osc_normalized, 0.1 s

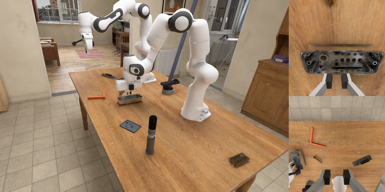R 600 -329 329, 0 0 -100, 0 -100 0, 24. L 396 23 88, 0 0 -100, -100 4 0, 17. Camera 879 1028 630, -47 -76 -45, -87 50 6

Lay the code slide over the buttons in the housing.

[0.000, 0.000, 0.000, 0.000, 0.000, 0.000, 0.39, -0.005, 0.014, 0.006, 0.000, 0.000, 0.000, 0.47]
